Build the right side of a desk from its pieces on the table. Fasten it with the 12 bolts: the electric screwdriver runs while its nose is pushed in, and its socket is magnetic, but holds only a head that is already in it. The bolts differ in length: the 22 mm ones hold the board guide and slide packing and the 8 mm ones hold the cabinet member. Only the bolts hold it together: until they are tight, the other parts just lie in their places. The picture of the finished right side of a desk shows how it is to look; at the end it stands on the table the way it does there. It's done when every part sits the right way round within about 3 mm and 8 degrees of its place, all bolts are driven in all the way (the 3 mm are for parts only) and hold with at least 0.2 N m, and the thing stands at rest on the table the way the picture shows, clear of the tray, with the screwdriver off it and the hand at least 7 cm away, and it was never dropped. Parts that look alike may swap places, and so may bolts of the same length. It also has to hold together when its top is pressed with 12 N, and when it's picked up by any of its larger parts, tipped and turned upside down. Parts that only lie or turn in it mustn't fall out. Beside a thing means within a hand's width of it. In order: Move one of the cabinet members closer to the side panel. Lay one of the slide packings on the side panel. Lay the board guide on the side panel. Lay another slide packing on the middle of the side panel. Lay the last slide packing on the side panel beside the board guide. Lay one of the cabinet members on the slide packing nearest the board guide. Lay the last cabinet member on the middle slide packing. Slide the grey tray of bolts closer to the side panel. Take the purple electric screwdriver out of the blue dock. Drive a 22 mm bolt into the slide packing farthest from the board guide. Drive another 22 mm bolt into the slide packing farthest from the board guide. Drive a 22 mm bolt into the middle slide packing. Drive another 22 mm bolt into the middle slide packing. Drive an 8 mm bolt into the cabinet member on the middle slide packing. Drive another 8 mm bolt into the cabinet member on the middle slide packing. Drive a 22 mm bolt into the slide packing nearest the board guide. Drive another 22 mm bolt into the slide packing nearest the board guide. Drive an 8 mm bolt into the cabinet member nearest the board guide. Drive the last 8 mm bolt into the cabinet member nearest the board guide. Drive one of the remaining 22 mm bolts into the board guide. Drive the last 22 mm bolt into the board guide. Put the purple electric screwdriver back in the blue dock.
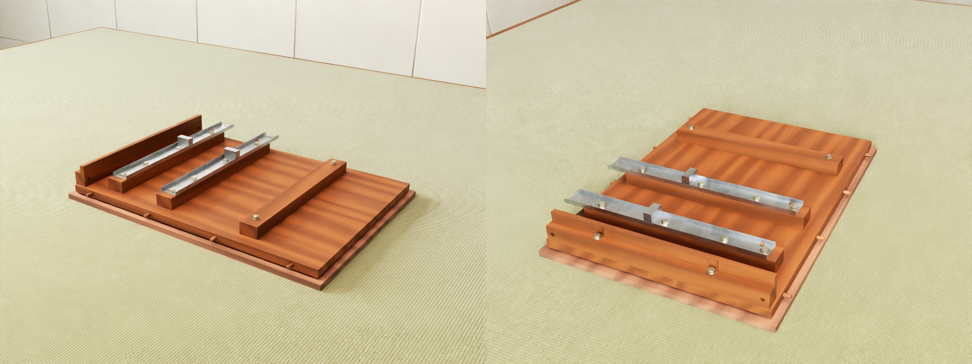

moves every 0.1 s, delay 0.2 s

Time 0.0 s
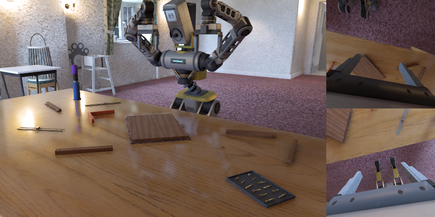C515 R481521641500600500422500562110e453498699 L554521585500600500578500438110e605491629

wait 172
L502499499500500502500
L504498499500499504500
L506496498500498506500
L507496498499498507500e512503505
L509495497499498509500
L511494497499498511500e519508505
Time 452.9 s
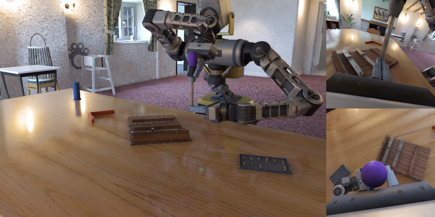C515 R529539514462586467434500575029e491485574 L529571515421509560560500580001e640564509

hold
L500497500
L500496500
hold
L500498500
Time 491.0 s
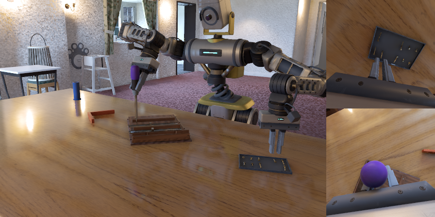C515 R473552516462586467434500575029e460498598 L589591453500600499401500516011e643544500

hold
hold
hold
hold
hold
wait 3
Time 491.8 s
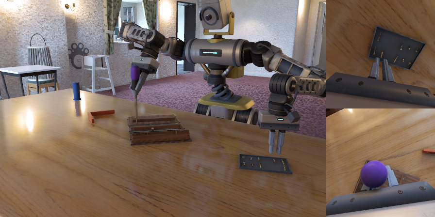C515 R473552516462586467434500575029e460498598 L590591453500600500401500516011e644544500

hold
hold
hold
hold
hold
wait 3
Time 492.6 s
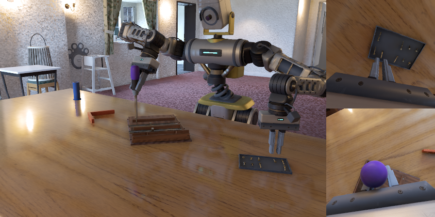C515 R473552516462586467434500575029e460498598 L590591453500600500401500516011e644544500

hold
hold
hold
hold
hold
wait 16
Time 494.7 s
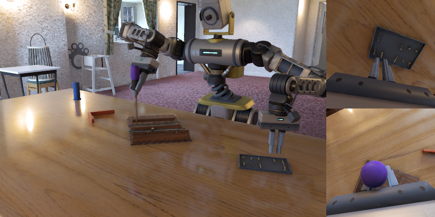C515 R473552516462586467434500575029e460498598 L590591453500600500401500516011e644544500

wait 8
L500500499
R501501500 L500501497
R502503500 L499503496
R502505501 L499504495
R501504501 L499504495
R501503501 L499505496
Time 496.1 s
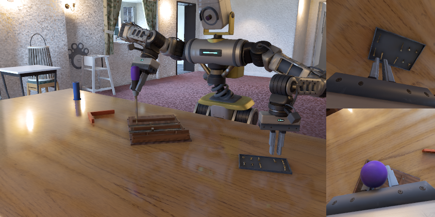C515 R474553516462586467434500575029e460498597 L589592452500600500401500516011e642544500

R501503500 L499505498
L500505499
R500501500 L500504500
R500501500 L500504500
R500501500 L499503501
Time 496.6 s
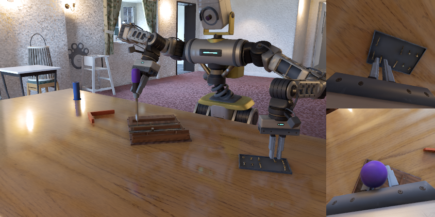C515 R474555516462586467434500575029e460499597 L589594450500600500401500516011e641545500

R499501500 L499503501
L500503501
R499501500
L500502500
R500503500 L500502500
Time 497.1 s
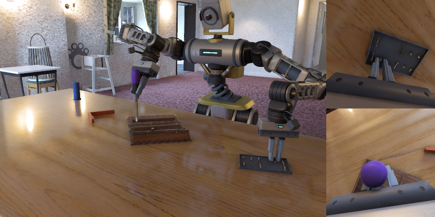C515 R474556516463586466434500575029e460500597 L589596451500600500401500516011e641546500

R500504501 L500502500
R500505501 L500501500
R500506501
hold
hold
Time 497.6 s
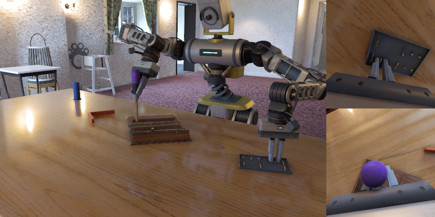C515 R474556516462586466434501575029e459500597 L589597451500600500401500516011e641546500

R500504500
hold
hold
R500499500
hold
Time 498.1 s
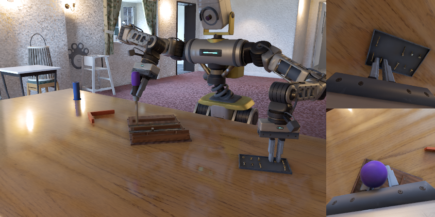C515 R474558516462586467434500575029e459501597 L589597451500600500401500516011e641546500

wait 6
L500501500500500500489
R500501500e501497500
R500503499
R501503499
R501504500
R501504500
